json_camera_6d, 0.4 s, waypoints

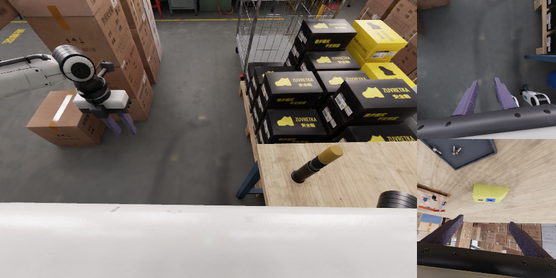R 538 361 348, 56 83 4, 77 -54 33, 124. L -294 -30 580, 0 52 85, 100 0 0, 44. Base. Camera 589, 0 -52 -86
{"right": {"position": [0.538, 0.361, 0.348], "rotation": [-0.293, 0.155, 0.944, 0.774, -0.540, 0.329], "gripper": 0.124}, "left": {"position": [-0.294, -0.030, 0.580], "rotation": [-0.003, -0.854, 0.520, 1.000, -0.003, 0.001], "gripper": 0.044}, "base": [0.000, 0.000, 0.000]}

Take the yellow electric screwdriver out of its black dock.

{"right": {"position": [0.516, 0.280, 0.263], "rotation": [-0.261, 0.002, 0.965, 0.883, -0.403, 0.240], "gripper": 0.124}, "left": {"position": [-0.294, -0.030, 0.580], "rotation": [-0.003, -0.854, 0.520, 1.000, -0.003, 0.001], "gripper": 0.044}, "base": [0.000, 0.000, 0.000]}
